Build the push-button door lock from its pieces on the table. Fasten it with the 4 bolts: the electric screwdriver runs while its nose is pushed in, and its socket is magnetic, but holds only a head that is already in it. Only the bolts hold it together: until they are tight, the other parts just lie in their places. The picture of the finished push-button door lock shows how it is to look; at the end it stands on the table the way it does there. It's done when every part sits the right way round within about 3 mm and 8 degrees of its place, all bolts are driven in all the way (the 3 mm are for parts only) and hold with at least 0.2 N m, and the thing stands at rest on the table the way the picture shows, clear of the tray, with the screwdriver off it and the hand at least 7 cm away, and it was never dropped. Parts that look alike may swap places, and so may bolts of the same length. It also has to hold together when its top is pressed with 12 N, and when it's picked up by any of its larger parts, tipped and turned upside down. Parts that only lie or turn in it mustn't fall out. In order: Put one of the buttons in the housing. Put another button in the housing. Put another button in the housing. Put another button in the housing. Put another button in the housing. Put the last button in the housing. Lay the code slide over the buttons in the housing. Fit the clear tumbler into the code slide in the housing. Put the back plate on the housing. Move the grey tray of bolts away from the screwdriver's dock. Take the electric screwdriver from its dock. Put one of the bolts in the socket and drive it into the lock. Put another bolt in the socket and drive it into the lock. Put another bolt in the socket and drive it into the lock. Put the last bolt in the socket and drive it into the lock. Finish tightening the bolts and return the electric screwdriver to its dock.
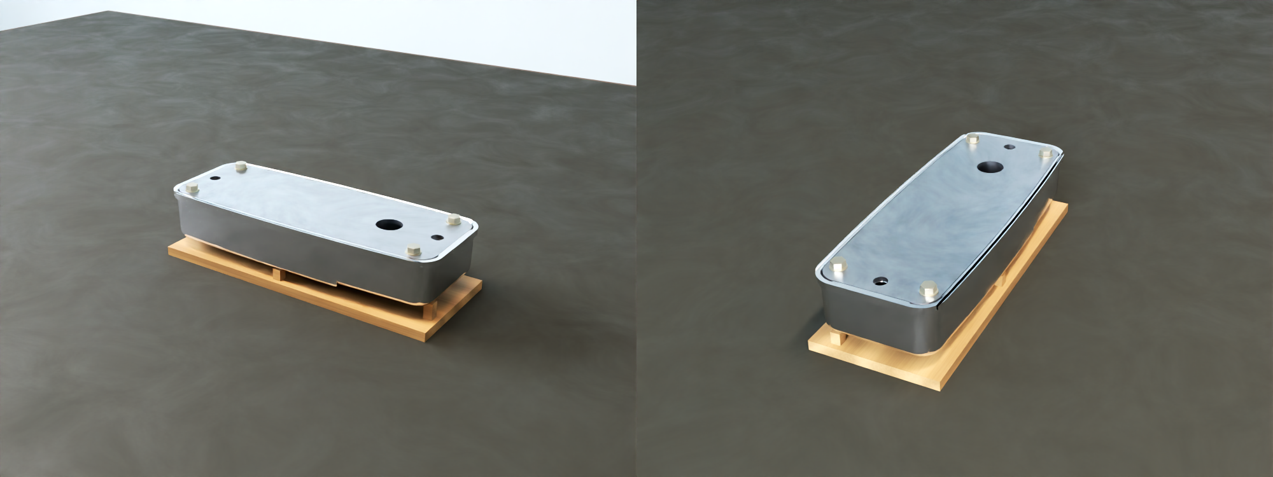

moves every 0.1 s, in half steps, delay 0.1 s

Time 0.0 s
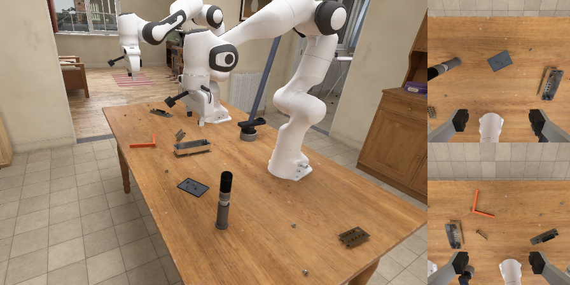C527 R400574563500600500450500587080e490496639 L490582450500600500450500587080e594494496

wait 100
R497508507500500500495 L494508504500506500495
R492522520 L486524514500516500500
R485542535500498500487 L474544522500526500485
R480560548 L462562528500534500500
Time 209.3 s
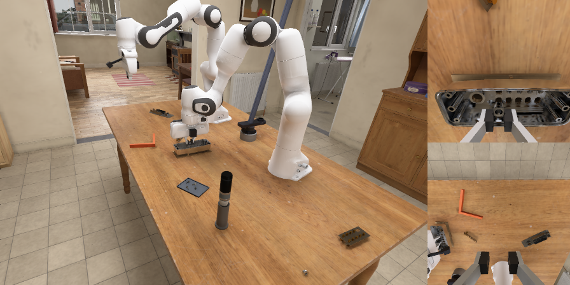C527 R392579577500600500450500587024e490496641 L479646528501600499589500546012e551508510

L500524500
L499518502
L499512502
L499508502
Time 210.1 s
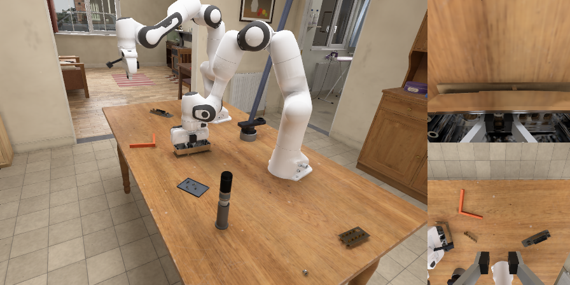C527 R392579577500600500450500587024e490496641 L479653529500600500589500546012e546512511

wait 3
L500500500500500500514e496500488
L500500500500500500505
hold
hold
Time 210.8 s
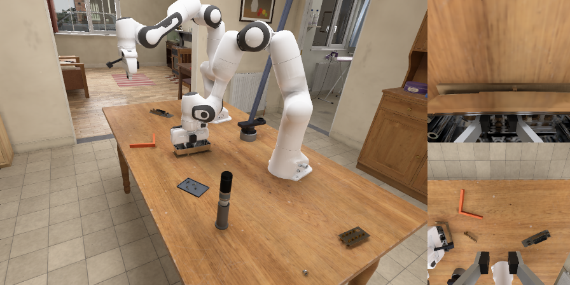C527 R392579577500600500450500587024e490496641 L479653529500600500589500546026e545512510

L498498499
L500490500
L500480500
L500472500
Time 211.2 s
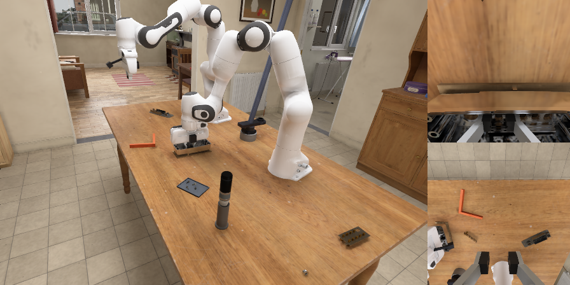C527 R392579577500600500450500587024e490496641 L479653529500600500589500546017e546512509

L500470500
L500470500
L502478501
L500488500
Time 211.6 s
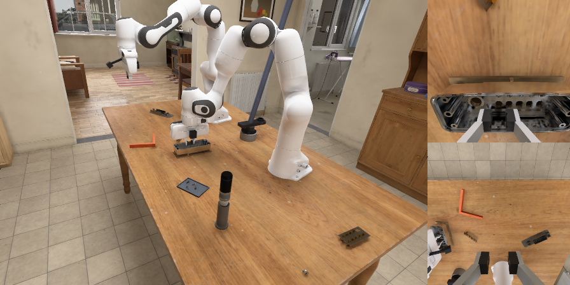C527 R392579577500600500450500587024e490496641 L479646529500600500589500546017e550508508

hold
L500500500
hold
hold
hold
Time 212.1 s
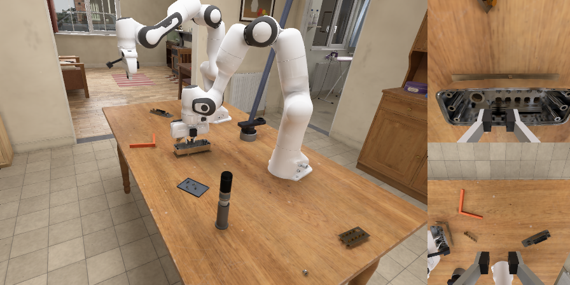C527 R393579577500600500450500587024e490496641 L479645529500600500589500546017e551508508

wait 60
L503496493
L513488475500498500500
L521478455500494500500
L532470438500490500500
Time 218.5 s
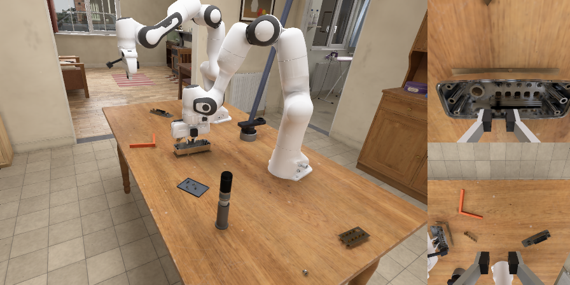C527 R393579577500600500450500587024e490496641 L481644527500600500589500546017e553507507

L539464427500490500500
L543458423498488499500
L543454418498486499504
R500500500 L539452417501484498500
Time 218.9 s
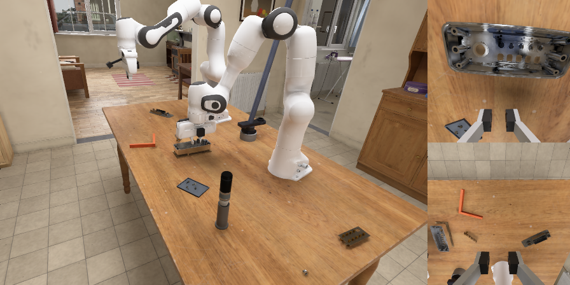C527 R392579577500600500450500587024e490496641 L488637512500600500585500553017e564500501

L531450415501482498500
L523446414499480497500
L516444409498480499500
L513446408498480499500
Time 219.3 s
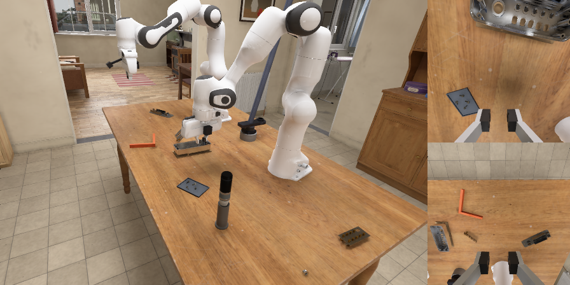C527 R392579577500600500450500587024e490496641 L496624492500600500576500565021e579495495

L513450406500478500500
L518454406501476498503
L521458407499474497500
L524464406498474499496
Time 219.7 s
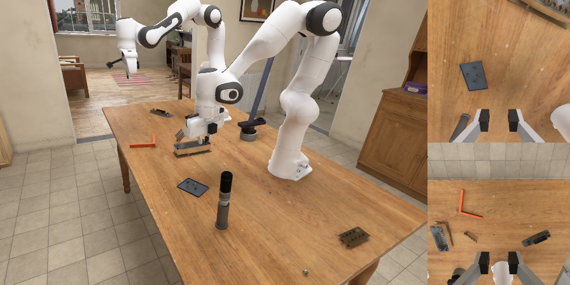C527 R392579577500600500450500587024e490496641 L499614472500600500565500576024e591494492

L529470406498472499497
L537474407498472499500
L541476411498470499500
L545480413500470500500
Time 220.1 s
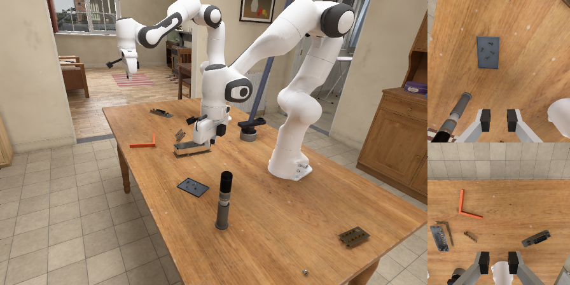C527 R392579577500600500450500587024e490496641 L506608452500600500548500588021e598494491

L551484415500468500500
L557488415498466499500
L561494417498464499504e518502494
L564502420498462499500
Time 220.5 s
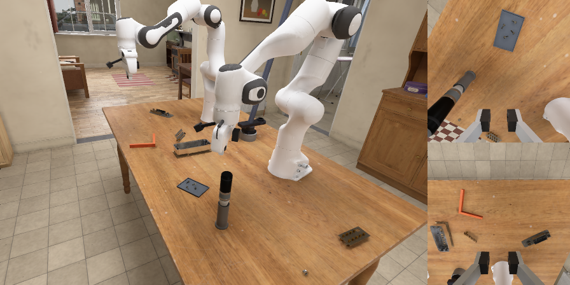C527 R392579577500600500450500587024e490496641 L518605434500600500525500597025e603494491

L566508424498460499500
L571514428500458500500
L575520434500454500500
L576528436498452499500
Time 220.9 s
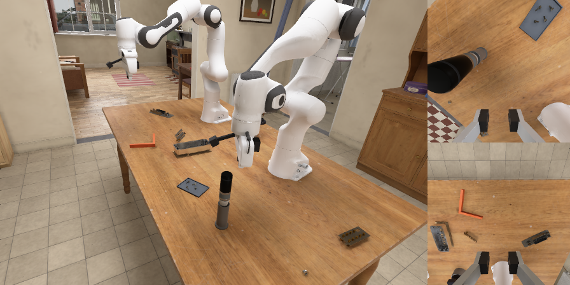C527 R392579577500600500450500587024e490496641 L532607418499600500495500600025e605494490

L574534438498450499503
L571538439498450499500
L566540436500448500500
L562544430500448500495
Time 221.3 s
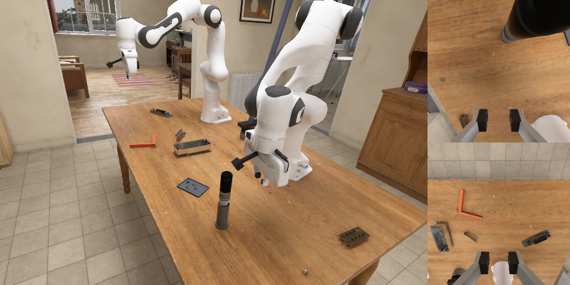C527 R392579577500600500450500587024e490496641 L548614405499600500459500591028e601494486

L557548426499448497500
L550552426498446499500
L545552423498446499500
L544550421498446499500
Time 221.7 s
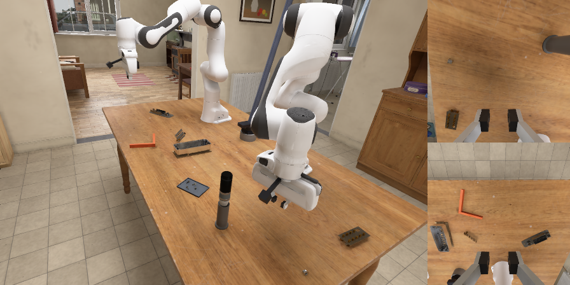C527 R392579577500600500450500587024e490496641 L560624389499600500426499567023e588496476

L545550419498444499500
L545552419498442499500
L542552420498442499500
L540550419498440499500
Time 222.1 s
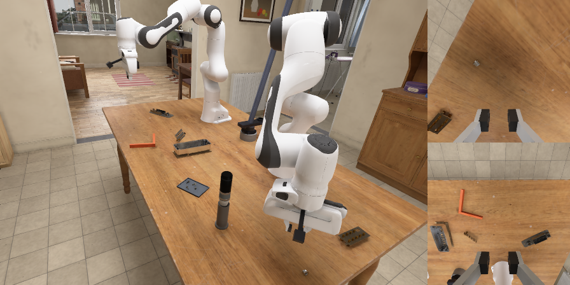C527 R392579577500600500450500587024e490496641 L570635372500600500405500531023e573505461

L540546419498440499500
L539542421498440499500
L535536432499446502500
L528530444499456502500
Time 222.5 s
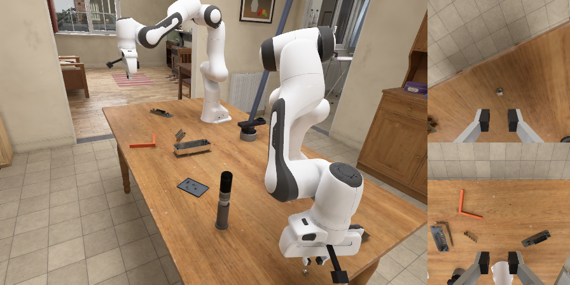C527 R392579577500600500450500587024e490496641 L579644356500600500401501487023e566517446

L518520462498470499500
L505510483498488499500
hold
hold
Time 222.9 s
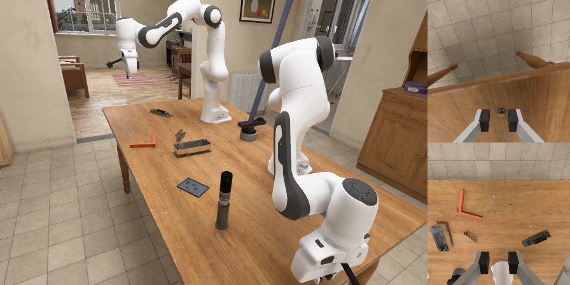C527 R392579577500600500450500587024e490496641 L582647349500600500405500469023e564525440

L497502501
hold
hold
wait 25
L500500500502500501500
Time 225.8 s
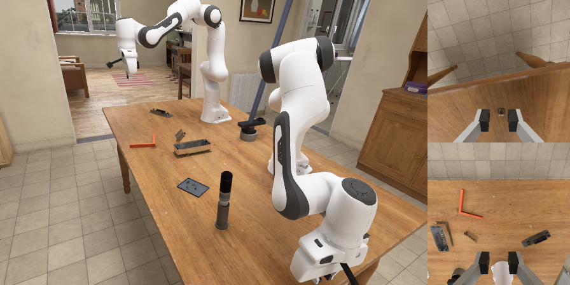C527 R392579577500600500450500587024e490496641 L582648349500600500405500469023e564524440

L498504506512500503500
L495510511525500508500
L492514520538502512500
L490512524548504514500
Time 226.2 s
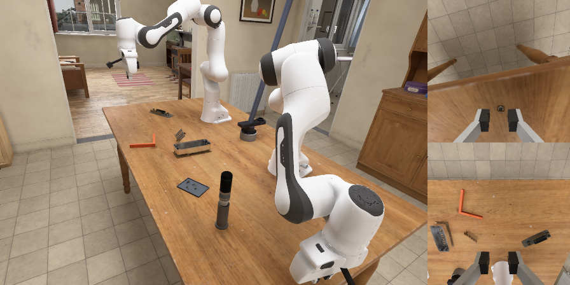C527 R392579577500600500450500587024e490496641 L581649351496599512405500469023e565526438

L487512527552504515500
L489512526551502517500
L491510522544502514500
L494508515534502512500
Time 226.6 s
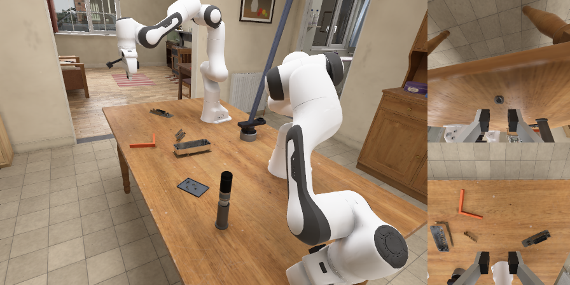C527 R392579577500600500450500587024e490496641 L579651356488590543404501472023e569535430

L494504508518500508500
R500500500
L500498500502500501500
hold
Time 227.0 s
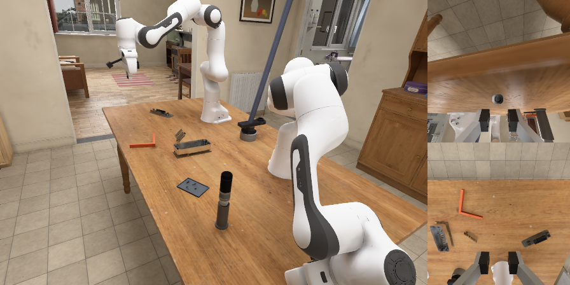C527 R392579577500600500450500587024e490496641 L577653358484581556404500473023e572540426

hold
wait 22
L499504502
L496514509500496500500
L496522516500494500500
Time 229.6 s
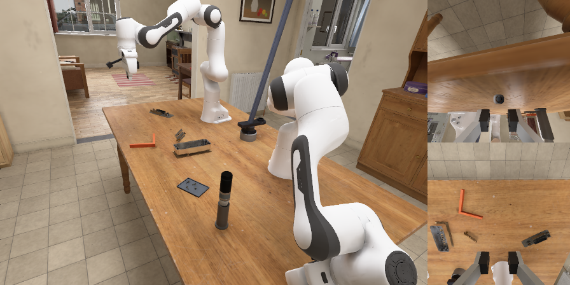C527 R392579577500600500450500587024e490496641 L578653358484581556404500473023e572541425

L496520516
L497512507
L498506504
hold
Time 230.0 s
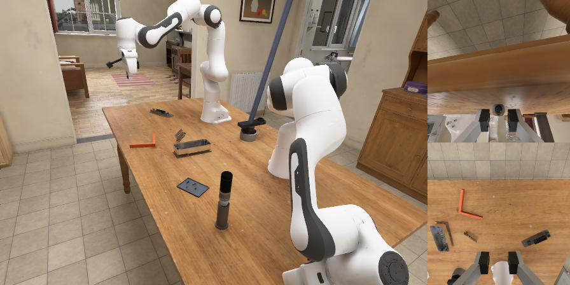C527 R392579577500600500450500587024e490496641 L577656360483581556404500470023e572541425

hold
hold
L500500500500500500497
L500500500500500500496
L500500500500500500509
